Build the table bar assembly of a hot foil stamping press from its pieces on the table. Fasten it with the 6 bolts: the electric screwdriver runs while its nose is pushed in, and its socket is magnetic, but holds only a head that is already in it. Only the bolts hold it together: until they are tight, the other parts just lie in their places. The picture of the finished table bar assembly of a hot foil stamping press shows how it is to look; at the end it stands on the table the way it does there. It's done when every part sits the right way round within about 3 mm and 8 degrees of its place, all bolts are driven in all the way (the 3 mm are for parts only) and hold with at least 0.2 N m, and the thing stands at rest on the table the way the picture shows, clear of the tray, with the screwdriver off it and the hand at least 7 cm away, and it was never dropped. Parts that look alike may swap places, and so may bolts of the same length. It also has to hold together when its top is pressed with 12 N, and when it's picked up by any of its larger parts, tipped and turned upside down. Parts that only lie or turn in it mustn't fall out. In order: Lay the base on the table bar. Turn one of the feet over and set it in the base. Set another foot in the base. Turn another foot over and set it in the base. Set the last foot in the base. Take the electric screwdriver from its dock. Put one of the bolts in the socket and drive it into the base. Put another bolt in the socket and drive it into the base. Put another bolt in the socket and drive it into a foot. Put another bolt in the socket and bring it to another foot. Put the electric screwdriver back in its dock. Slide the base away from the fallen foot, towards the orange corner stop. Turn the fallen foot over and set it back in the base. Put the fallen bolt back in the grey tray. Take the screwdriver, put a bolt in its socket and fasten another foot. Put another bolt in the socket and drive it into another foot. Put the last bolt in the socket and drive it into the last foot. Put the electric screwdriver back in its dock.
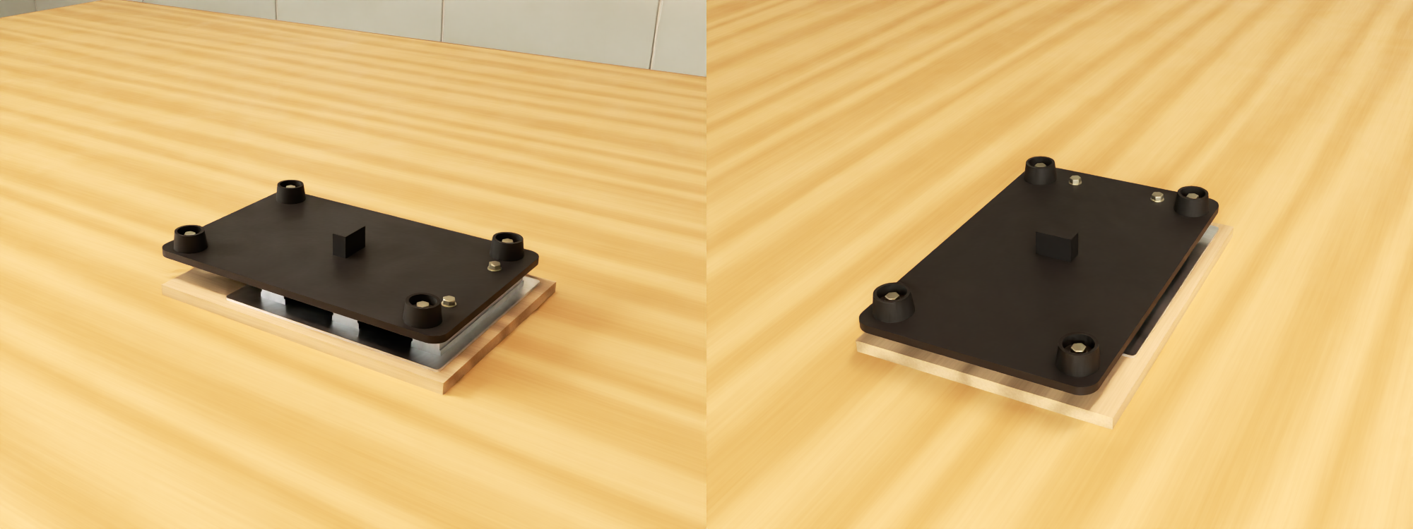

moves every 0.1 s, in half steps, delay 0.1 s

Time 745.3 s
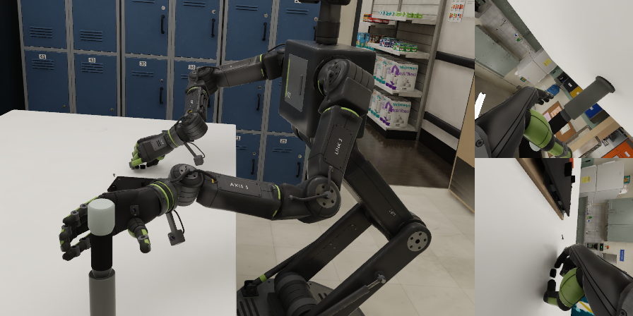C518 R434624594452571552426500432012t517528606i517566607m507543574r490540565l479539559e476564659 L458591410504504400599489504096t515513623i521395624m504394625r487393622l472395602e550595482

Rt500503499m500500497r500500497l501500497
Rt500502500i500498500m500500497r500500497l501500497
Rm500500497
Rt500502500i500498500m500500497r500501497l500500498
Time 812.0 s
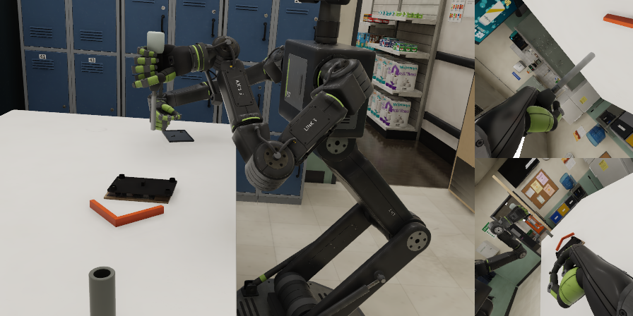C518 R459589614579509439439500421000t517540606i519553608m507545564r490542558l478541552e501572695 L449537502449506414584481449000t535437603i520464569m505464570r491470567l478470567e522578487

R503494479493514491500e518528501 L494494598502514500500
R503494481493514491500e520528499 L496496598502514500500
R503494479490514489500 L497498595502514500500i501491490m501492482r500488481
R503494477488514490500e521532495 L497498595502514500500
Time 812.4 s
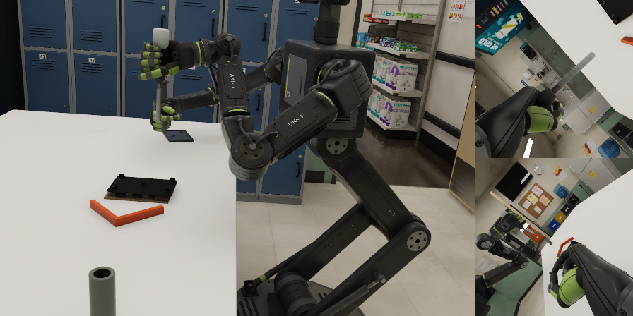C518 R458588609572499431431500428000t517540606i519553608m507545564r490542558l478541552e505578696 L448537524441506420578481441000t535437603i520464569m505464570r491470567l478470567e513578499

R502494473490516489500e525538490 L496498598500516500500
R505492475491514491500 L496498598500514498500
R505492479491512491500e519526493 L497496595502514500500r499488482
R505494481491512491500 L497496595502514500500
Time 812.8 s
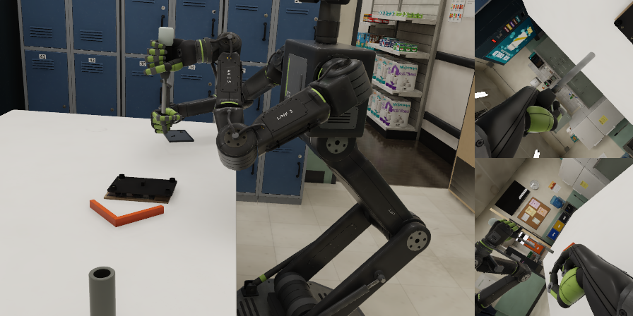C518 R458587604565490425425500434000t517540606i519553608m507545564r490542558l478541552e509583694 L447537544433506426572481434000t535437603i520464569m506464570r492470567l478470567e507576509

R505494481491512493500e521526493 L498498597502514500500
R503494479491512493500 L500498597502514500500m500492482
R503494477491512493500e518528487 L500498597500516500500r498488482e479476550
R503494477491512493500 L499498593500516500500e474452528
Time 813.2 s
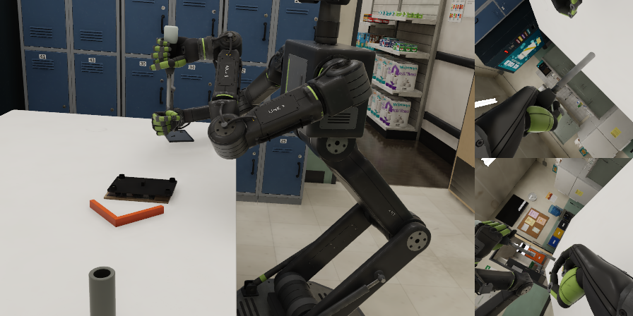C518 R458585600557481420419500441000t517540606i519553608m507545564r490542558l478541552e513589693 L446537566426506433565481426000t535437603i520464569m506464570r491470567l478470567e502575523

R503496479491512493500e522528485 L500502587502514500500e472438518
R503494481491510495500 L500510573502512500500e479444511
R504494485493508497500e518524483 L500520555502510498500m499492482e487456506
R503496490495506497500 L501526532502506498500e492468497
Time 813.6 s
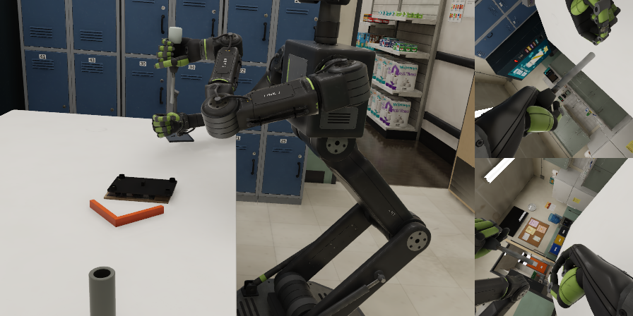C518 R458584596549472417414500449000t517540606i519553608m507545564r490542558l478541552e518596689 L445540586420505441558481420000t535437603i520464569m505464570r491470567l478470567e496561528

L502526516e495478491
L503516504
hold
L504498497
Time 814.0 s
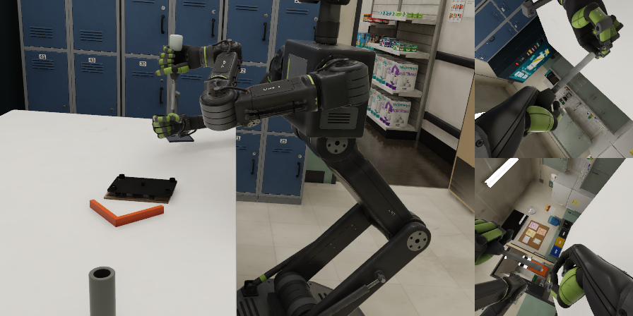C518 R458584595548471417414501450000t517540606i519553608m507545564r490542558l478541552e519597688 L445544588419505442557481420000t535437603i520464569m505464570r491470567l478470567e496559527

hold
Lm500492482r499488483
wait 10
L501500496e499490494
L501504494m501492482e498486488
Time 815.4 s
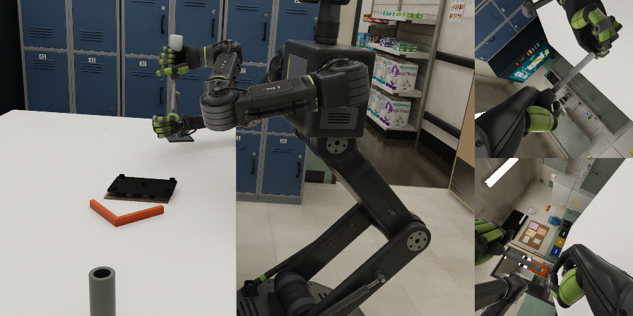C518 R458584595548471417414501450000t517540606i519553608m507545564r490542558l478541552e519597688 L445545588419505442557481420000t535437603i520464569m505464570r491470567l478470567e496559527

L501506492e498486488
L501508494
Le499494494
R502496500
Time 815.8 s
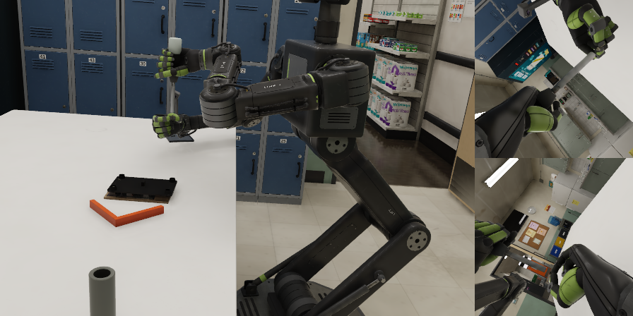C518 R458584595548471417414501450000t517540606i519553608m507545564r490542558l478541552e519597688 L444547587419505442557481420000t535437603i520464569m506464570r491470567l478470567e496556524

L502496498m500492482
hold
hold
Lr499488484
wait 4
Lm499492482
hold
hold
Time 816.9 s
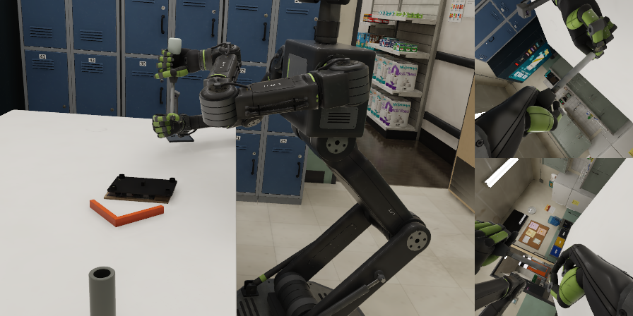C518 R458584595548471417414501450000t517540606i519553608m507545564r490542558l478541552e519597688 L444547587419505442557481420000t535437603i520464569m505464570r491470567l478470567e496556524

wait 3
Lr498488483
L504502499m500492482
L504506499
L504506497
L502502498l499489478
L504500499
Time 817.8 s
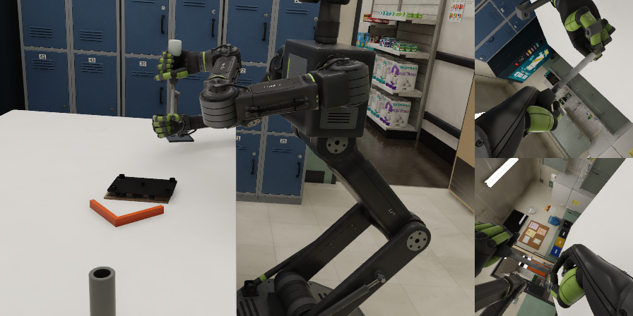C518 R458584595548471417414501450000t517540606i519553608m507545564r490542558l478541552e519597688 L444548587419505442557481420000t535437603i520463569m505464570r491469567l478471566e496557524

hold
L504498499r499488483
L502498498
L499498496m501493482
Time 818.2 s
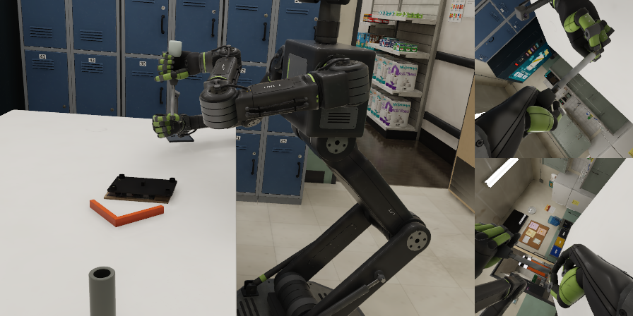C518 R458584595548471417414501450000t517540606i519553608m507545564r490542558l478541552e519597688 L444549587419505442557481420000t535437603i520463569m505464570r491470567l478471565e496557524

hold
L503498495
L505498495
R504496497 L508496497500500500500
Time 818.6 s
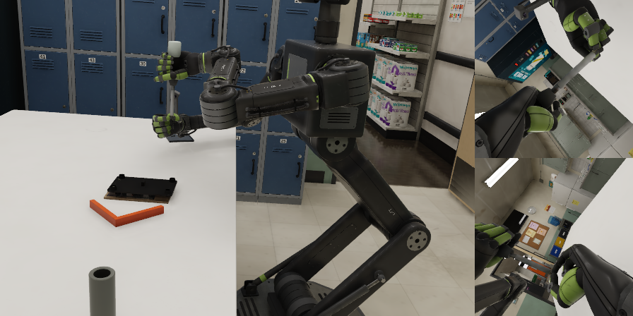C518 R458584595548471417414501450000t517540606i519553608m507545564r490542558l478541552e519597688 L444549586419505442557481420000t535437603i520463569m506464570r491470567l478471565e496557523

L508496499
L506498501
L505498503
L502498502l499488479
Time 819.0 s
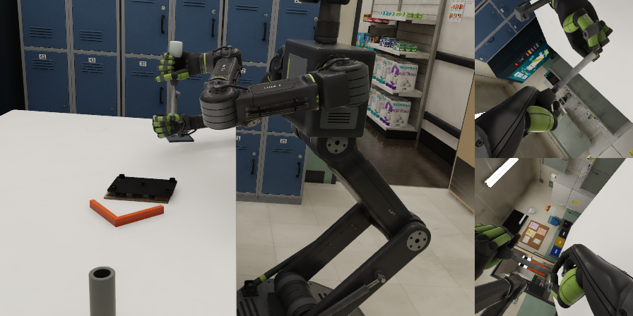C518 R458584595548471417414501450000t517540606i519553608m507545564r490542558l478541552e519597688 L445549587419505442557481420000t535437603i520463569m506464570r491470567l478471565e496557523

hold
Lm500492482
Lr499488483
Li501492490
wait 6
L502498498
L500498498
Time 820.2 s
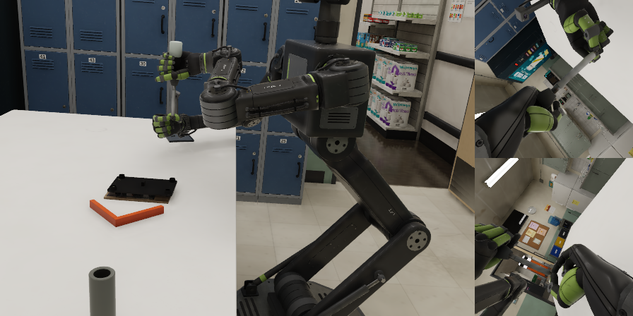C518 R458584595548471417414501450000t517540606i519553608m507545564r490542558l478541552e519597688 L445549587419505442557481420000t535437603i520463569m506464570r491470567l479471566e496557524

R502496500502500502500 L499498496
L499498496
L499496496
hold
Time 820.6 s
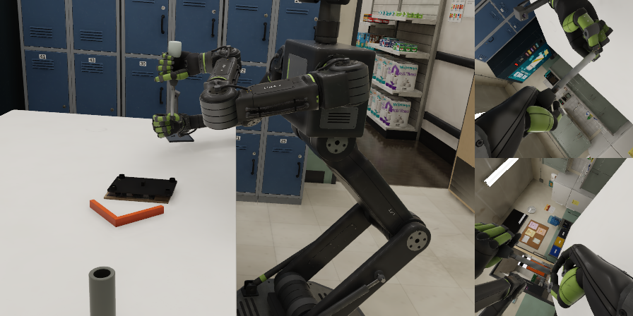C518 R458584595548472417414501450000t517540606i519553608m507545564r490542558l478541552e519596688 L444549587419505442557481420000t535437603i520463569m506464570r491470567l479471566e496557523

Lm499493482
R502498498
Rt501503498
hold
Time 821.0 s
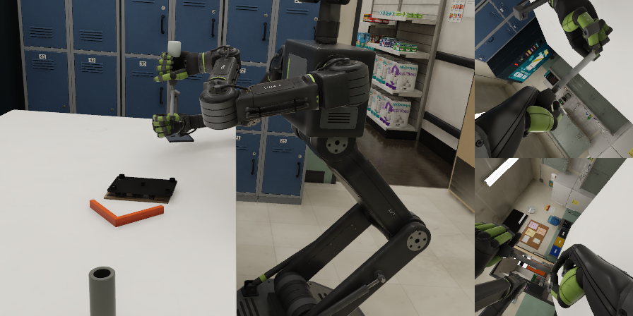C518 R458584595548472417414501450000t517540606i519553608m507545564r490542558l478541552e519596688 L444549586419505442557481420000t535437603i520463569m505464570r491470567l479471566e496557523

hold
R504498499
Lm500492482
hold
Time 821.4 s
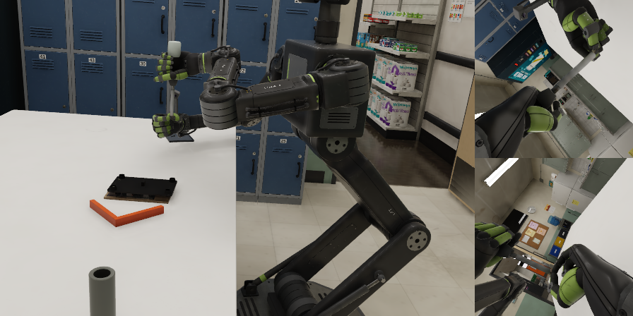C518 R458584595548472417414501450000t517540606i519553608m507545564r490542558l478541552e519596688 L444549586419505442557481420000t535437603i520463569m505464570r491470567l479471566e496557523

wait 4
L504498497
L506498497m501493482
L508498499
L508498501
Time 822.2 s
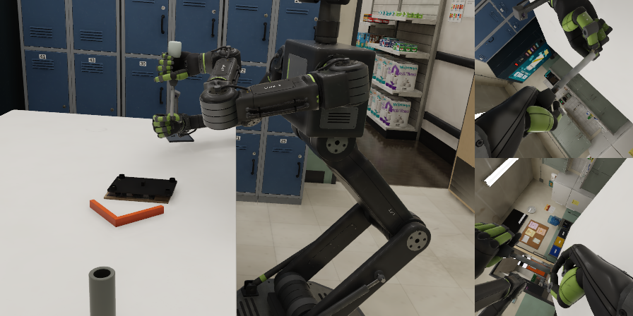C518 R458584595548472417414501450000t517540606i519553608m507545564r490542558l478541552e519596688 L444549586419505442557481420000t535437603i520463569m506464570r491470567l479471566e496557523

R502496498 L505498503l499488479
L501496504
L498496502i500492489
L498496500
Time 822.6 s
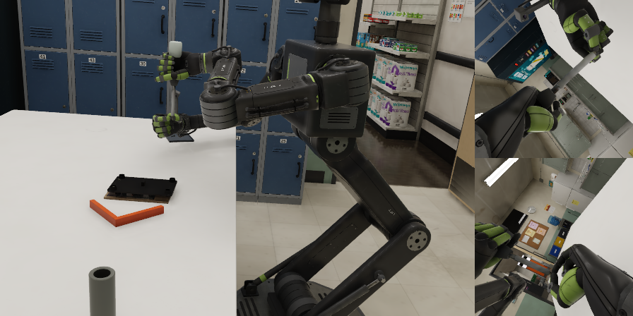C518 R458584595548472417414501450000t517540606i519553608m507545564r490542558l478541552e519596688 L445549587419505442557481420000t535437603i520463569m506464570r491470567l479471566e496557524

L497496496
L499498494m500492482
L501498492
hold
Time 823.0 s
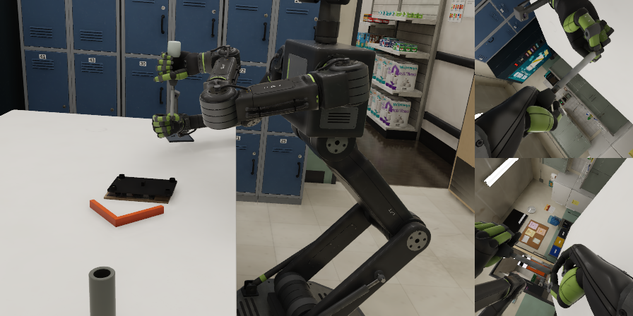C518 R458584595548472417414501450000t518540606i519553608m507545564r490542558l478541552e519596688 L444549587419505442556481420000t535437603i520464569m506464570r491470567l479471566e496557524

hold
hold
L504498497
Li501492490
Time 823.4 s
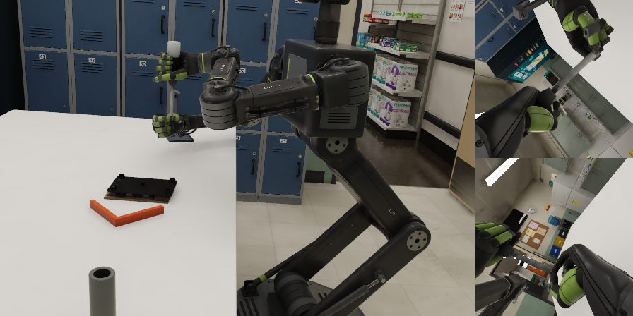C518 R458584595548472417414501450000t517540606i519553608m507545564r490542558l478541552e519596688 L444549586419505442557481420000t535437603i520464569m506464570r491470567l479471566e496557523

hold
hold
Ll499488480
hold
Lm499493482
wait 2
L504498501
L507498503
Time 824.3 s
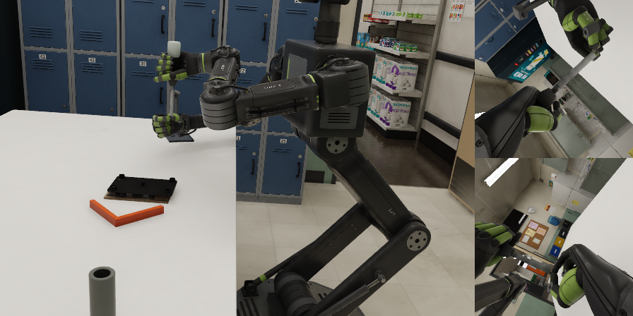C518 R458584595548472417414501450000t517540606i519553608m507545564r490542558l478541552e519596688 L444549586419505442557481420000t535437603i520464569m505464570r491470567l479471566e496557523

hold
L506498501m500492482
Rt501504498
L506496499
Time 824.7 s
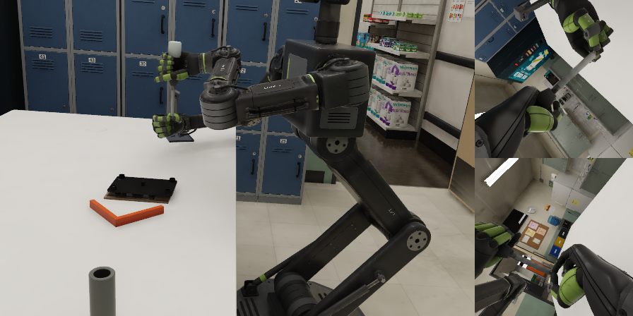C518 R458584595548472417414501450000t517540606i519553608m507545564r490542558l478541552e519596688 L444549587419505442557481420000t535437603i520464569m505464570r491470567l479471566e496557524

hold
hold
R502498500500500500500
Lm501493482
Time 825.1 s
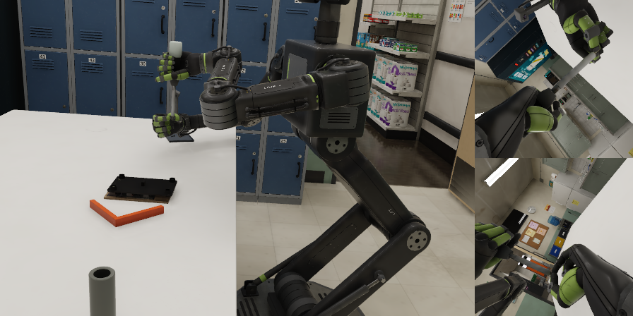C518 R458584595548472417414501450000t517540606i519553608m507545564r490542558l478541552e519596688 L445549587419505442557481420000t535437603i520464569m505464570r491470567l479471566e496557524

Ri501496498
Li501491490l498489480
hold
hold
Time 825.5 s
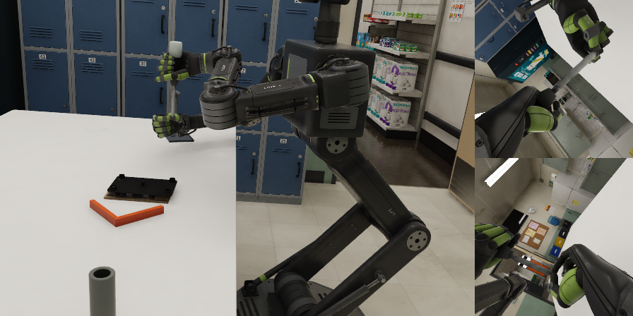C518 R458584595548472417414501450000t517540606i519553608m507545564r490542558l478541552e519596688 L445549587419505442557481420000t535437603i520463569m506464570r491470567l478471566e496557524

R504496497
Lr498488483
Lm500492482
L502490498l499488480
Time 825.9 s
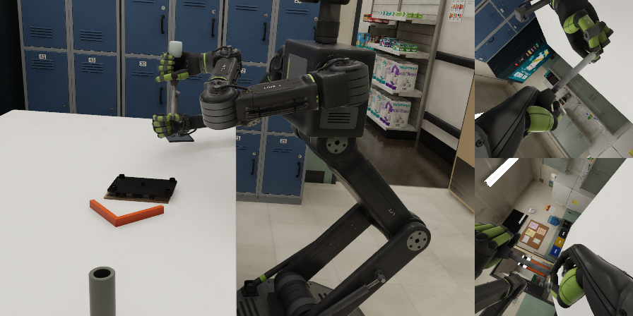C518 R458584595548472417414501450000t517540606i519553608m507545564r490542558l478541552e519596688 L445549587419505442557481420000t535437603i520463569m506464570r491470567l478471565e496557524

L502484498
L504482497
L502482498
L502482498
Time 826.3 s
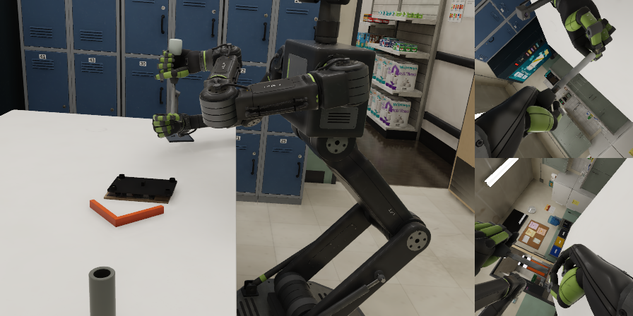C518 R458584595548472417414501450000t518540606i519553608m507545564r490542558l478541552e519596688 L445547587419505442557481420000t535437603i520463569m506464570r491470567l478471566e495556524

L502484498r499488483
R502500500 L502490498
L502494498l499488480
hold
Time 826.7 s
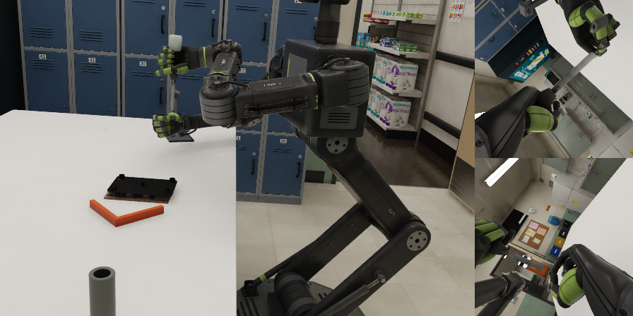C518 R458584595548472417414501450000t518540606i519553608m507545564r490542558l478541552e519596688 L444544587419504442557481420000t535437603i520463569m506464570r491470567l478471566e495555524

hold
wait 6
L504496499502500498500
hold
Lm499493482
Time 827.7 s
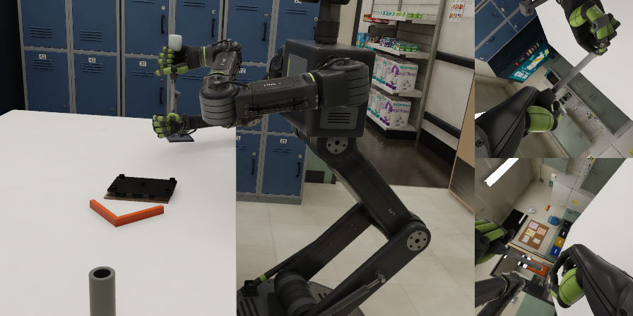C518 R458584595548472417414501450000t518540606i519553608m507545564r490542558l478541552e519596688 L445544587419505442557481420000t535437603i520463569m505464570r491470567l479471566e495555525

hold
hold
hold
hold
Li501492490m500492482
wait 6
L502498498
L502502500m501492482
L502506500
L502508500
L502508500
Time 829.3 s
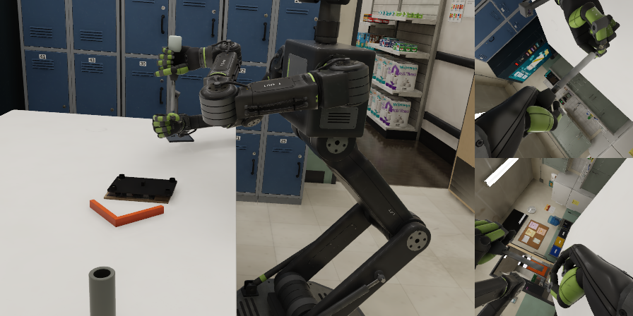C518 R458584595548472417414501450000t518540606i519553608m507545564r490542558l478541552e519596688 L444546587419505442557481420000t535437603i520463569m506464570r491470567l479471566e495556525

L504504499
R502496498
hold
Ri500496497 L502496498r499488483
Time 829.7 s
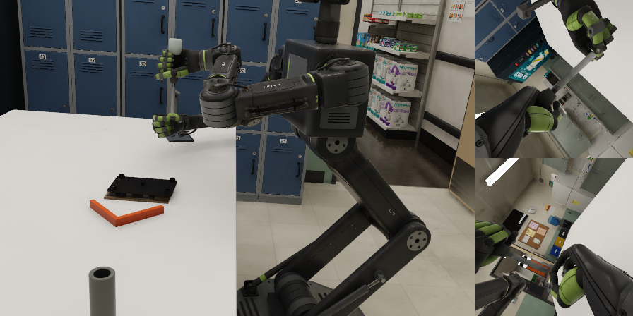C518 R458584595548472417414501450000t518540606i519553608m507545564r490542558l478541552e519596688 L444547587419505442557481420000t535437603i520463569m506464570r491470567l479471566e496556525

Lm500492482
hold
hold
hold
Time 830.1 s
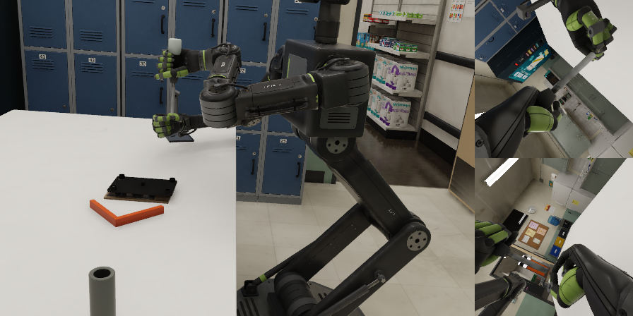C518 R458584595548472417414501450000t518540606i519553608m507545564r490542558l478541552e519596688 L444547587419505442557481420000t535437603i520463569m506464570r491470567l479471566e496556525

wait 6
Lm499492482
hold
hold
L504500497
L503504495
L501506496
L501504496
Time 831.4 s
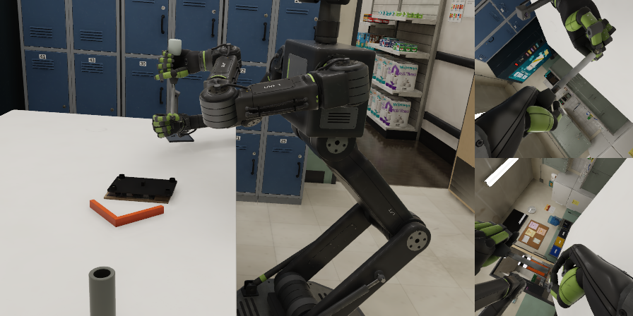C518 R458584595548472417414501450000t518540606i519553608m507545564r490542558l478541552e519596688 L444548587419505442557481420000t535437603i520463569m505464570r491470567l479471566e496557524

L504502497m500492482
hold
L504498499500500500500i500492490
L502500500
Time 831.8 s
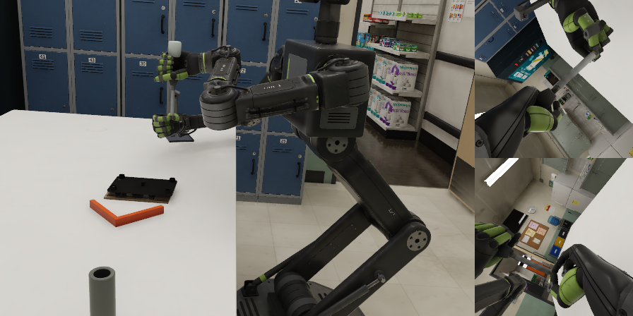C518 R458584595548472417414501450000t518540606i519553608m507545564r490542558l478541552e519596688 L444549587419505442557481420000t535437603i520463569m505464570r491470567l479471566e496558524

hold
hold
Ri501496498 L501498496
L503498493m501492482
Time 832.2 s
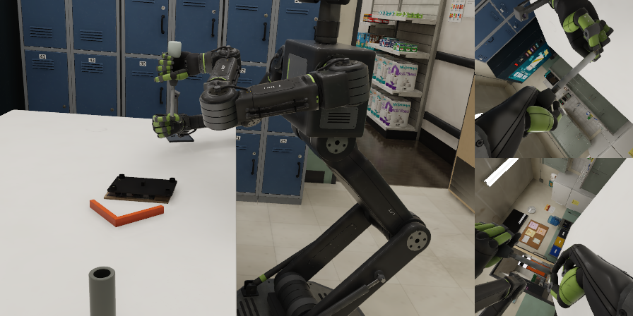C518 R458584595548472417414501450000t517540606i519553608m507545564r490542558l478541552e519596688 L444549587419505442557481420000t535437603i519463569m505464570r491470567l479471566e496558524

hold
L506498497
L506500501
L505500503
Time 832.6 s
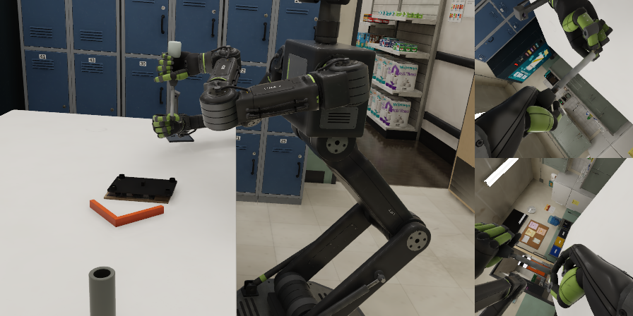C518 R458584595548472417414501450000t518540606i519553608m507545564r490542558l478541552e519597688 L444549586419505442557481420000t535437603i519463569m506464570r491470567l479471566e496558524

L505500503i501492489
hold
hold
hold
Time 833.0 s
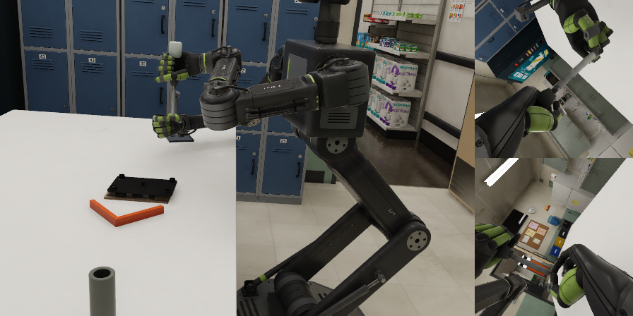C518 R458585595548472417414501450000t517540606i519553608m507545564r490542558l478541552e519597688 L445549587419505442557481420000t535437603i520464569m506464570r491470567l479471566e496558524

Lm500492482
Li501492490
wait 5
L502498498
L500498498
L499498496
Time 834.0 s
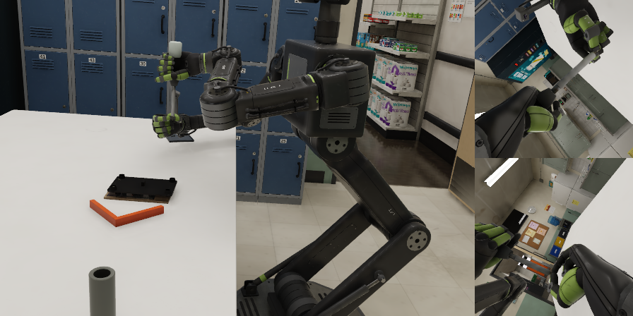C518 R458584595548472417414501450000t517540606i519553608m507545564r490542558l478541552e519597688 L445549587419505442557481420000t535437603i520464569m506464570r491470567l479471565e496558524

hold
L501498494
L499498494
hold
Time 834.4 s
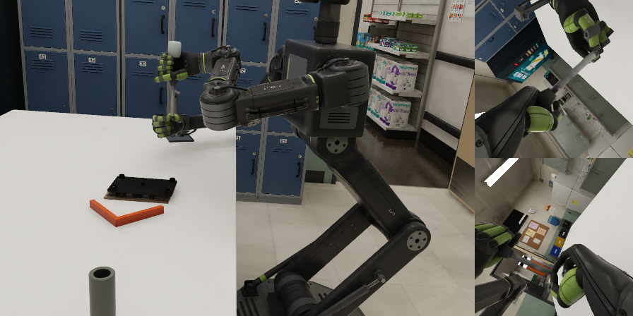C518 R458584595548472417414501450000t517540606i519553608m507545564r490542558l478541552e519597688 L444549587419506442557481420000t535437603i520464569m506464570r491470567l479471566e496558524

hold
Lr498488483
hold
hold
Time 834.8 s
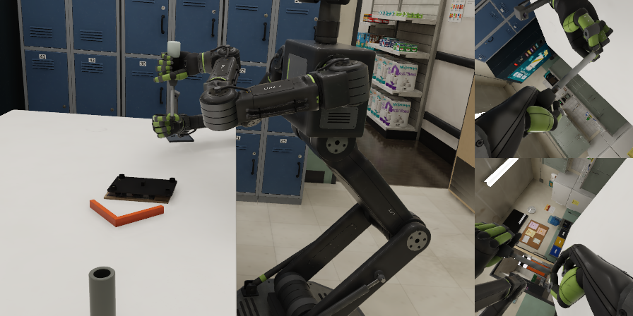C518 R458584595548472417414501450000t517540606i519553608m507545564r490542558l478541552e519597688 L444549586419506442556481420000t535437603i520464569m506464570r491470567l479471565e496558524

hold
Ll498489481
hold
hold
Rt502504499
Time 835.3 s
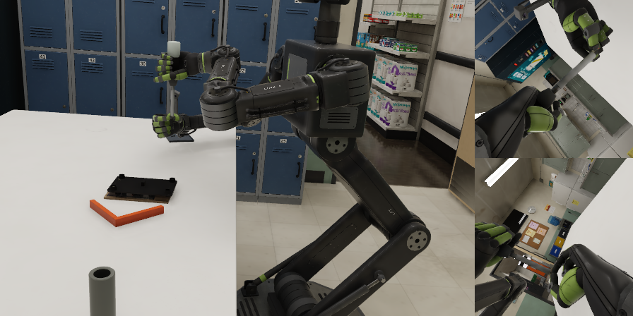C518 R458584595548472417414501450000t517540606i519553608m507545564r490542558l478541552e519597688 L444549586419506442556481420000t535437603i520464569m505464570r491470567l478471565e496558523

Lm500492482l499488481
Lr499488483
hold
Rt502503498
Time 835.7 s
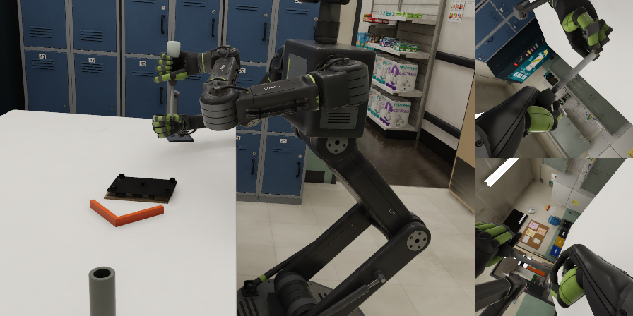C518 R458584595548472417414501450000t518541606i519553608m507545564r490542558l478541552e519597688 L444549586419506442556481420000t535437603i520464569m505464570r491470567l478471566e496558523

hold
L504496497
L506496497
L508496499l499488480
L507498503
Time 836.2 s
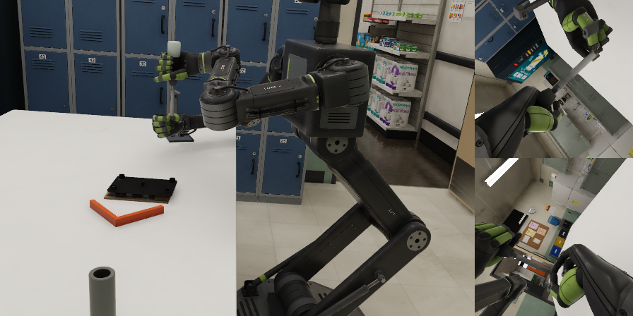C518 R458584595548472417414501450000t518540606i519553608m507545564r490542558l478541552e519597688 L444549586419505442557481420000t535437603i520464569m505464570r491470567l478471566e496558523

L505498505
L501500504
L498498502
L498498498
